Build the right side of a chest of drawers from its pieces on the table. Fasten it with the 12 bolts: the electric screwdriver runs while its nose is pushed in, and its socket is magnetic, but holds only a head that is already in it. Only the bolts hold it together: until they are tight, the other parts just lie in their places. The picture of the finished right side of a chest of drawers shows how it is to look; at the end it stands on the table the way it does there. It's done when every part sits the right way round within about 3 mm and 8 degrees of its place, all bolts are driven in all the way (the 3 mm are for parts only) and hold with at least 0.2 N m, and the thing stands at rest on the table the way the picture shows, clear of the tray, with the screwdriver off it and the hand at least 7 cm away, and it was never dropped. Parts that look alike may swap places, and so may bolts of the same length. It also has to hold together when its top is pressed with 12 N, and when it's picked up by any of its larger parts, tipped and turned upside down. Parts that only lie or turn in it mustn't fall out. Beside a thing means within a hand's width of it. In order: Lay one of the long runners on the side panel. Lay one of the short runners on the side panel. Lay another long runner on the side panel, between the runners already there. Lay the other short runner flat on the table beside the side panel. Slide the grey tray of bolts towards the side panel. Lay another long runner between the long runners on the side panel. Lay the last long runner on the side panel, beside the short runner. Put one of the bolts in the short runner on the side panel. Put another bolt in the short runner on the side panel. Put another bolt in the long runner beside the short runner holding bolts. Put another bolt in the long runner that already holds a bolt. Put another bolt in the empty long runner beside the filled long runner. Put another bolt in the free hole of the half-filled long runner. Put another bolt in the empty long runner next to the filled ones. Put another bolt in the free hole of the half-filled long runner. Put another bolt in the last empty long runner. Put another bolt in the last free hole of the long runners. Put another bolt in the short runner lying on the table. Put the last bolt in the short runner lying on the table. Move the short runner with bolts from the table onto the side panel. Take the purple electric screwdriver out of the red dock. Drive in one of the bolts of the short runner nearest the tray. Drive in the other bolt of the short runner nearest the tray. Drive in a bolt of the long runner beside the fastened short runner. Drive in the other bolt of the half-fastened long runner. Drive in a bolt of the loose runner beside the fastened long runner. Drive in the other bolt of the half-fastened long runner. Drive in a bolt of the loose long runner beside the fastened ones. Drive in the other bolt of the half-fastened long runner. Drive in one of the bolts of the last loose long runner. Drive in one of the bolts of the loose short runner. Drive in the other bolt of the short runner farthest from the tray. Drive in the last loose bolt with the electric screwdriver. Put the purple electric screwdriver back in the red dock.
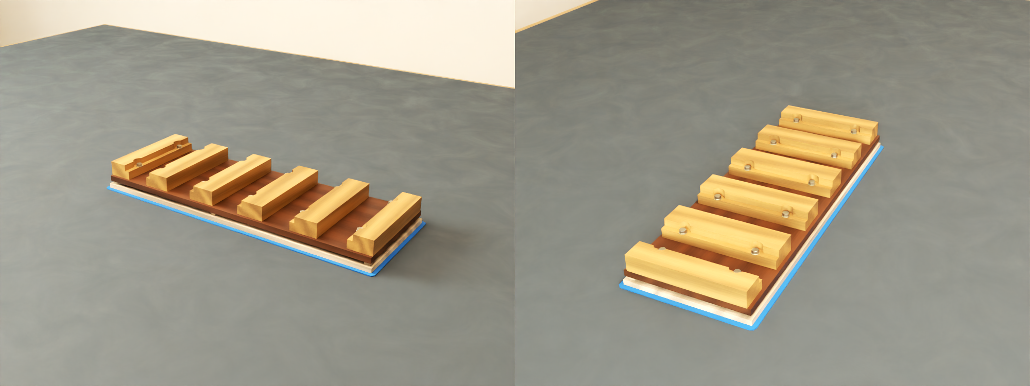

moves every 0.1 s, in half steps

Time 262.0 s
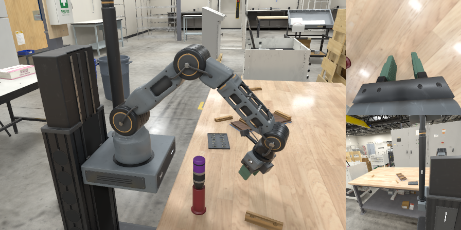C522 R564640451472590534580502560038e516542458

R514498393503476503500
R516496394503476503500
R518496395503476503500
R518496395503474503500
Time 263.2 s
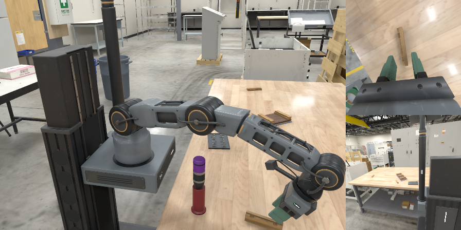C522 R570638402457586526551500586038e524576436

hold
hold
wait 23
R498504499
R498508501
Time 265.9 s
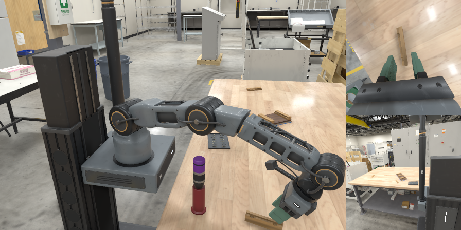C522 R570638403457587525551500586038e524576436

R496516501
R493524502
R491530501
R491532501
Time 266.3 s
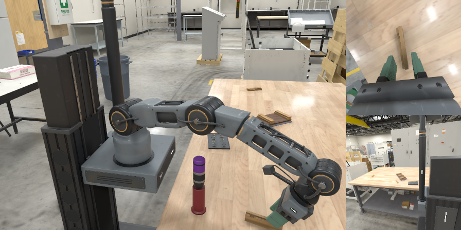C522 R569642403457586526551500586038e524576436

R493530502
R496524501
R498514501
R500508500
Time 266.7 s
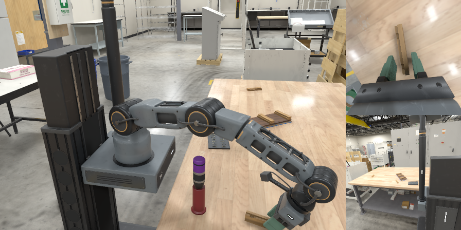C522 R568648403457586526551500586038e524577436

hold
hold
R500500500500500500463
hold
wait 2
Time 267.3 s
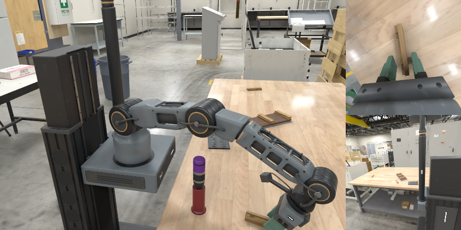C522 R568648403457586526551500586038e524577436

hold
hold
hold
hold
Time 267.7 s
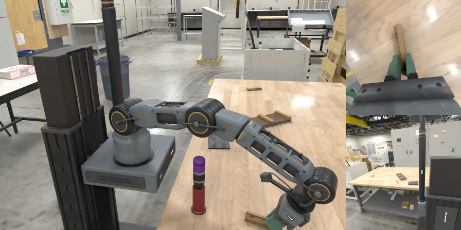C522 R568648403457586526551500586015e524577436

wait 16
R500498500
R500492500
R500486500
R499482502
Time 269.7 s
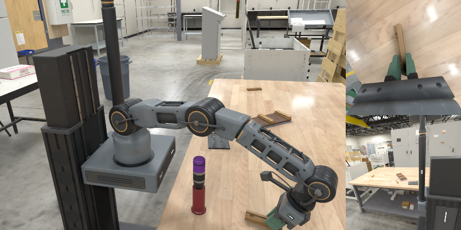C522 R568647403457587525551500586015e524576436

R500478506
R504464514
R508448521
R509438532499502498500
